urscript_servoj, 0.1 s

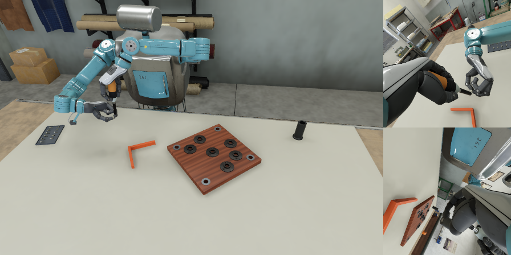R joints 76 26 -46 73 124 -84 -145, 578 -34 923, 33 87 -37, -94 35 0, 0, tips 18 40 106, 19 54 107, 7 44 64. L joints 131 22 -91 87 95 -63 37, 583 -10 1045, -2 -10 -99, -82 57 -4, 22, tips 15 -22 125, 25 -60 126, 6 -58 126. Torso joints 161. Base. Camera 1351 481 1550, -76 -16 -63, -18 98 -3
servoj([1.3341, 0.4517, -0.7966, 1.2794, 2.1659, -1.4695, -2.5314]) # right
rq_move(255) # right
set_thumb([0.018, 0.040, 0.106]) # right
set_index([0.019, 0.054, 0.107]) # right
set_middle([0.007, 0.044, 0.064]) # right
servoj([2.2817, 0.3758, -1.5918, 1.5226, 1.6550, -1.1011, 0.6509]) # left
rq_move(197) # left
set_thumb([0.015, -0.022, 0.125]) # left
set_index([0.025, -0.060, 0.126]) # left
set_middle([0.006, -0.058, 0.126]) # left
set_torso([0.161])
set_base([0.000, 0.000, 0.0000])

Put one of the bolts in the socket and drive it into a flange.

servoj([1.3327, 0.4523, -0.7949, 1.2820, 2.1648, -1.4667, -2.5334]) # right
set_thumb([0.018, 0.043, 0.104]) # right
set_index([0.020, 0.051, 0.105]) # right
servoj([2.2762, 0.3772, -1.5951, 1.5346, 1.6431, -1.0927, 0.6614]) # left
rq_move(236) # left
set_thumb([0.017, -0.034, 0.122]) # left
set_index([0.023, -0.053, 0.124]) # left
set_middle([0.006, -0.055, 0.125]) # left
